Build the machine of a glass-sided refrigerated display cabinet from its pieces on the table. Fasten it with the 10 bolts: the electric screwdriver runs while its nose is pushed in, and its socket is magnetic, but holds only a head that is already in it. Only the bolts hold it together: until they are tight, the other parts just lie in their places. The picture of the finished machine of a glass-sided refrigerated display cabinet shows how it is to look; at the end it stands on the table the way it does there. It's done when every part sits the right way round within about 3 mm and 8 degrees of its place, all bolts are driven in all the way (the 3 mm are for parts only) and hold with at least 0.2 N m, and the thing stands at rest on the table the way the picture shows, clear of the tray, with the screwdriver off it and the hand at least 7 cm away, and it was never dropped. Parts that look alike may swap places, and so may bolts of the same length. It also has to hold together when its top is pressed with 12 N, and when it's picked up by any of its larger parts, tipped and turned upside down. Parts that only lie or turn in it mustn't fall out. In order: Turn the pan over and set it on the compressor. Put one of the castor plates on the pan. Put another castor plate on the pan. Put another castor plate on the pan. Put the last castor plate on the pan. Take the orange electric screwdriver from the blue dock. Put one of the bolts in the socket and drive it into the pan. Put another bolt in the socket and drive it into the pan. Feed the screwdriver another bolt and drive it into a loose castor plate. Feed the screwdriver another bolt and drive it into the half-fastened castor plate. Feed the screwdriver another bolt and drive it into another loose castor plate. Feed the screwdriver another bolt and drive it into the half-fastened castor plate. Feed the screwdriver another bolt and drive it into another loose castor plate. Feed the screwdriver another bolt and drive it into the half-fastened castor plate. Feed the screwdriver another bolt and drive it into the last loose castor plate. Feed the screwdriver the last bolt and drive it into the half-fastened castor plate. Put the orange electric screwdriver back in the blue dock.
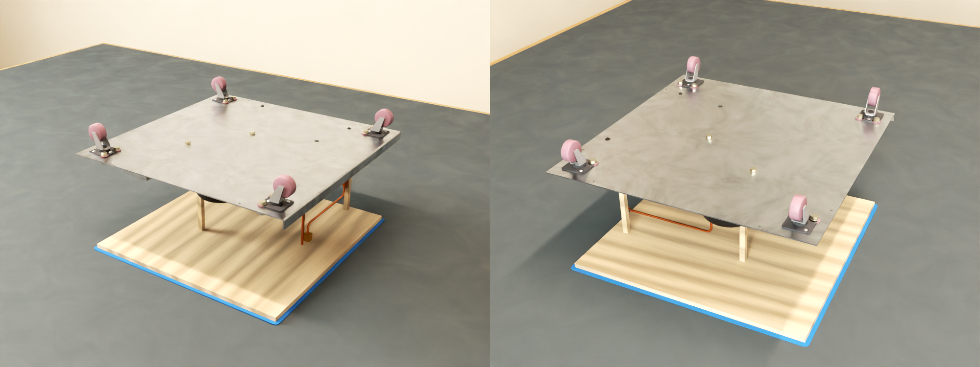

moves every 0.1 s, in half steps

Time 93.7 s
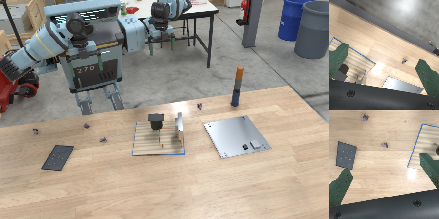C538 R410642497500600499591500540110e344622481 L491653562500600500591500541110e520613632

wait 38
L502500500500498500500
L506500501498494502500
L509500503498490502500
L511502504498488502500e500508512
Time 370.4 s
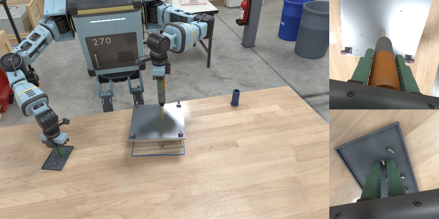C538 R368729458499600499596500473011e323638510 L490660485499600500509501600035e541612543

R500502500 L498508500
L498508500
R500502500500500500489 L498512502
L498512500
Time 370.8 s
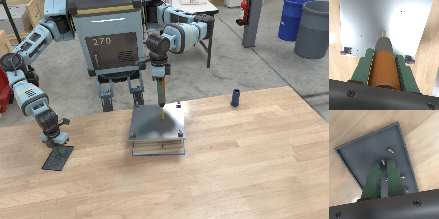C538 R368729458499600499596500473009e324638510 L489661485500600499509501600035e541613543

L498510500
hold
L500508500
hold
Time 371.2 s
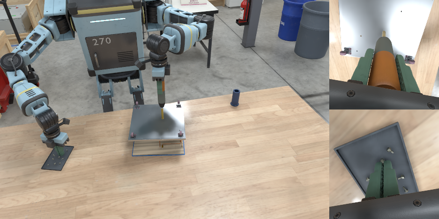C538 R368729458500600499596500473002e324638510 L489661485500600499509501600035e541613543

L500508500
hold
L500508502
R500496500
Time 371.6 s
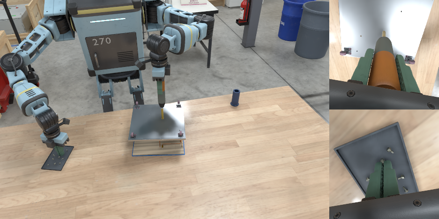C538 R368729458500600499596500473002e324638510 L489661485500600499509501600035e541613543

R500492500
R502482498 L500508500
R502472498
R502468498
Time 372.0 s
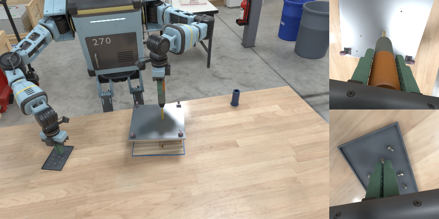C538 R368726458499600499596500473002e322636510 L490661485499600499509501600035e541613543

R500470498
R500478500
R500484500
L500510500
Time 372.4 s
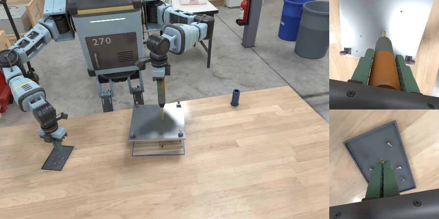C538 R368721459499600499596500473002e321633510 L490661485499600499509501600035e541613543

R500498500
hold
hold
hold
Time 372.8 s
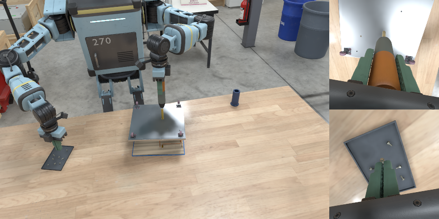C538 R368721459499600499596500473002e320633510 L490662485499600499509501600035e541613543

L500510500
hold
hold
hold
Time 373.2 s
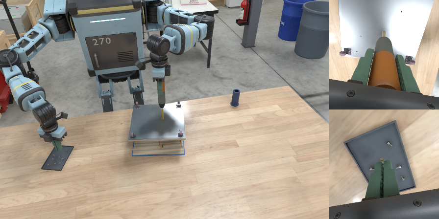C538 R368721459499600499596500473002e320633510 L490662485499600499509501600035e541614543

hold
hold
hold
hold
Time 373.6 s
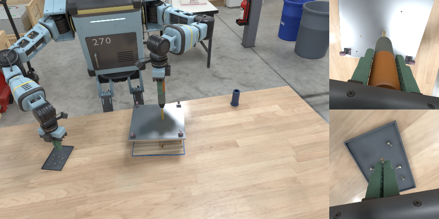C538 R368721459499600499596500473002e320633510 L490662485499600499509501600035e541614543

hold
hold
hold
hold
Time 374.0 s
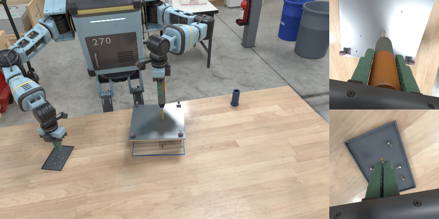C538 R368721459499600499596500473002e320633510 L490662485499600499508501600035e541614543

hold
hold
hold
hold
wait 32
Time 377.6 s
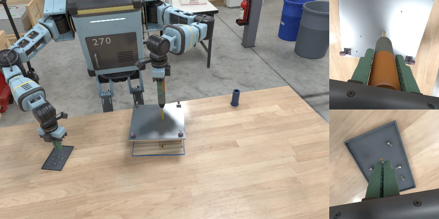C538 R368721459499600499596500473002e320633510 L489662485499600499509501600035e541614543

hold
hold
hold
R506496501501504496500 L500504500
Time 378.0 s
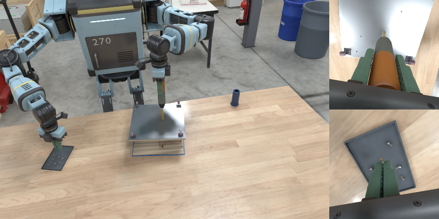C538 R368721459499600499596500473002e320633510 L489662485499600499509501600035e541614543

R513488504503510493500 L502500500
R524478512506520487500 L500492500
R538468520509528478500 L500482502
R549460524512536474500 L490468502500500502500
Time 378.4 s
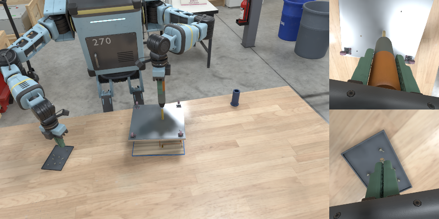C538 R373716461509600502591492460002e318633511 L490661485499600499509501600035e541613543

R554454530515542471500e481490509 L478454500499500504500
R556452531521544468500 L453456498498500511500
R558448531523544470500 L431460497495500517500
R558448531526544471500 L410468495493500521500e474492480
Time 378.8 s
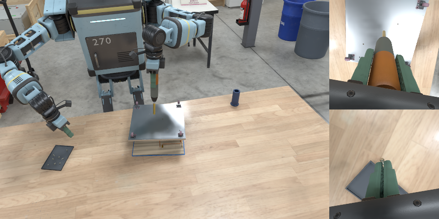C538 R385705467533594509570482431002e314631513 L480651485491600497509503600035e538610541

R556448531530542471500 L396476495494500525500
R558446529532540470500 L388478496492500528500
R557448527534538472500 L388482498492500528500
R553450526531534477500 L390478498492500528500
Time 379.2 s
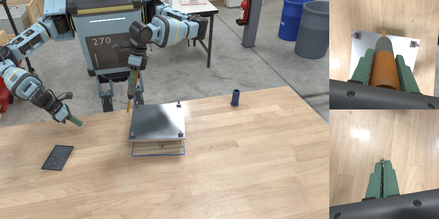C538 R398694473556582516542489410002e312632515 L457647484472596492508510599035e531611536

R542456521527528481500 L394480497492500528500
R531466515520518487500 L402484498492500526500
R520480511512510490500 L416490498493500521500
R513488506 L437500496496500515500
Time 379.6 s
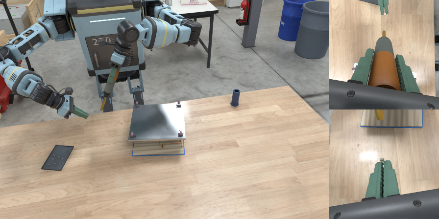C538 R405686477566572518527499404002e311632516 L436643484456589488505516599035e523614531

R506494501 L457506497497500509500
R504496499500500500500 L475508498499500504500
L490506500
L498504500
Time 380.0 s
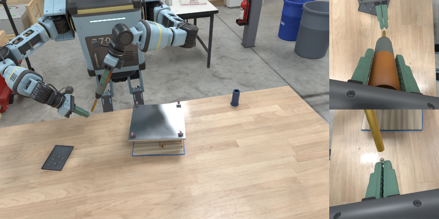C538 R406685477567572518527500404002e311632516 L429645483452587487505517598035e520616529

hold
hold
hold
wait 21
L494500499
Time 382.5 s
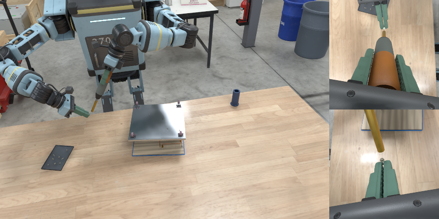C538 R406685477567572518527499404002e311632516 L429645483452587487505518598035e520617529

L486500498
L483500497
L488500498e493494495
R500498500 L494500499
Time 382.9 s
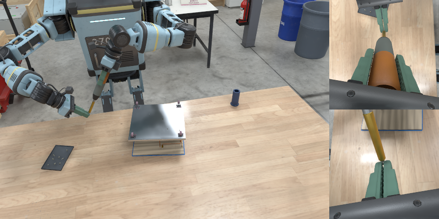C538 R406686477567572518527500404002e311632516 L426646483452587487505517598035e517616528

L498500500
L499498504
L499500506
L496500503
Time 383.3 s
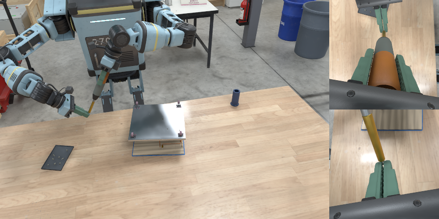C538 R406685477567572518527500404002e311632516 L426646483453587486504518598035e518616528

L495498497
L497498494
L501500496501500504500
L506502499503494504500
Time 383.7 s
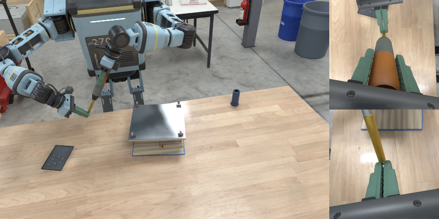C538 R406685477567572518527500404002e311632516 L426646482452587487504517598035e517616528

L507504503507484503500
R500498502 L501502506517468505500
L497500505528452508500
L496498499534444511500
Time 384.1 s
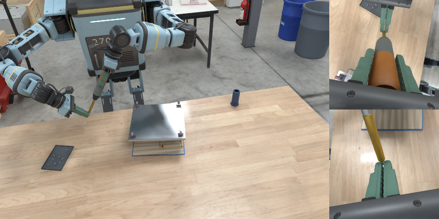C538 R406685477567572518527500404002e311632516 L426647483452587487476502597035e518616528

L497498494534442511500
L501500494532440511500
L503502495532440511500
L506502497532440511500
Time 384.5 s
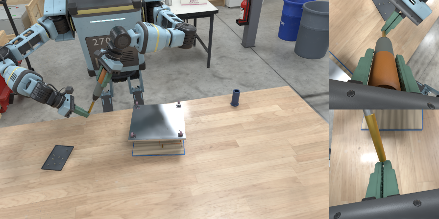C538 R406685477567572518527500404002e311632516 L427647482451586487438476574035e518616528

L504502499534440511500
L502502502534440511500
L502502502534440511500
L500500500534440511500e504492501
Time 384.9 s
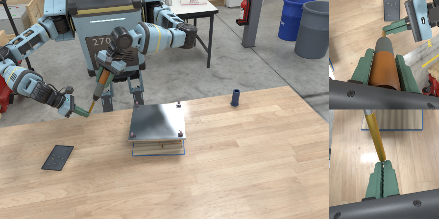C538 R406685477567572518527500404002e311632516 L427647482450586487416456532035e519617529

L500500500532442509500
L500500502526452508500
L500500502519464507500
L500500500511480504500
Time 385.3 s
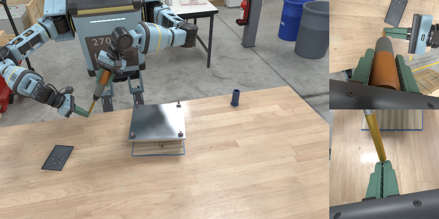C538 R406685477567572518527499404001e311632516 L428647482450586486414449495035e520616529

L498500500
hold
L498500500500500500500
hold
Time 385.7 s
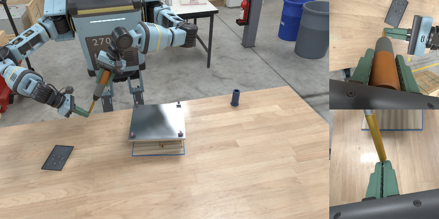C538 R406685477567572518527499404001e311632516 L428647482451586486414449494035e520616529

L500498500496508499500
L498498502483530497500
L496498503470550493500
L496498503466558491500
